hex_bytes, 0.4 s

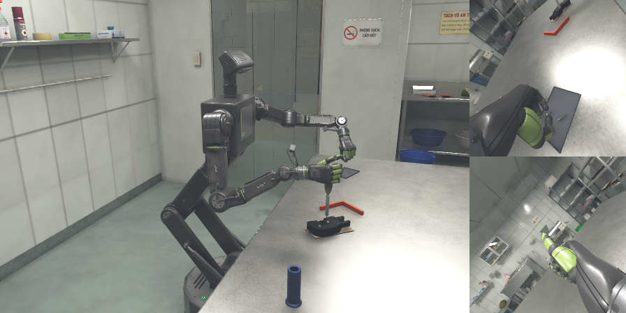R 411 499 1456, 92 -5 39, 39 -11 -92, 0, tips 66 94 80, 22 41 73, 5 40 72, -11 38 71, -28 43 72. L 589 686 2066, -1 100 5, -16 -5 99, 3, tips 17 -34 107, 18 -60 108, 6 -43 74, -10 -40 66, -21 -39 60. Base. Camera 749, -1 30 95, 100 2 0

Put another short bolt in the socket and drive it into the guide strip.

7F08417F1800800800FFF800800800800800800800800800800800800800800800800800800800800800F6C800800800800800800800800800800800800800800800800800800
